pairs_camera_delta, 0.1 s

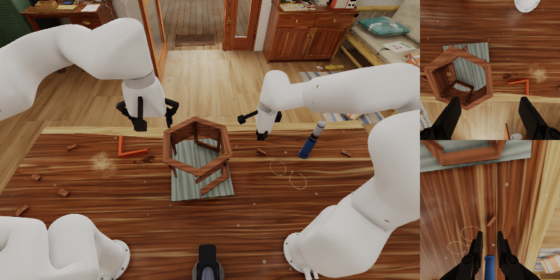R 216 -28 868, 0 64 77, 0 -77 64, 24. L -173 -52 621, 0 64 77, -100 3 -2, 89. Camera 804, 0 -64 -77

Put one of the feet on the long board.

R: position x=+5 y=+8 z=+22 rotation rx=+0.1 ry=+6.1 rz=+7.3 grip=+1
